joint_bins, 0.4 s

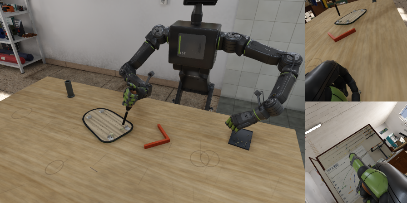R joints 42 30 -56 95 125 47 -14, 645 -101 240, 79 61 2, 55 -73 41, 0, tips 66 95 80, 22 40 76, 5 33 69, -11 34 71, -29 48 76. L joints 71 71 -95 87 -45 59 118, 401 314 39, -29 -22 -93, -48 88 -6, 0, tips 18 -40 105, 19 -54 107, 7 -44 67, -10 -41 59, -21 -41 54. Torso joints 365. Base. Camera 1330 255 728, -78 -32 -54, -38 93 0

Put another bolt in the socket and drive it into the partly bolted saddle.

114 124 125 176 124 156 119 0 128 128 128 128 128 128 128 128 128 128 128 128 128 128 128 121 97 134 114 169 138 164 0 128 128 128 128 128 128 128 128 128 128 128 128 128 128 128 127 128 128 128
